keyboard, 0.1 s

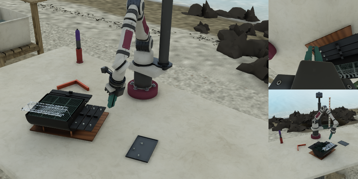R -94 725 1162, -20 94 29, -77 4 -64, 6. Camera 839, 1 49 87, 100 -1 0

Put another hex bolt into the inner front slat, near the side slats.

> a16 r7 w13 k3 e6 l2
